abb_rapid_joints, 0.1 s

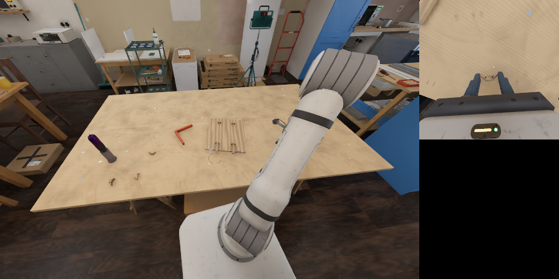R joints 50 29 114 4 33 98, 383 -378 54, 8 -4 -100, 47 -88 7, 40. Torso joints 405. Base. Head -14 48. Camera 0 130 675, 65 -17 -74, -25 -97 0
MoveAbsJ [50.4,28.6,114.2,4.0,32.9,97.6], vmax, fine, tool0;
g_MoveTo 39.8;
Set_torso [405.0];
Set_base [0.0,0.0,0.0];
Set_head [-14.4,47.9];

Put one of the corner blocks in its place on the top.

MoveAbsJ [49.8,26.2,119.4,25.4,30.5,80.8], vmax, fine, tool0;
g_MoveTo 35.8;
